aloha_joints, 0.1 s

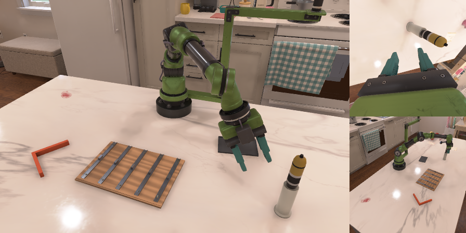R joints -20 47 24 54 -17 75 -9, 480 380 199, 4 45 -89, -36 84 41, 52. Camera 988 351 632, -79 -28 -54, -33 95 -1
[-0.345, 0.813, 0.415, 0.950, -0.297, 1.317, -0.157, 0.55]

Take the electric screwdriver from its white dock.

[-0.455, 0.798, 0.406, 0.864, -0.406, 1.319, -0.267, 0.55]
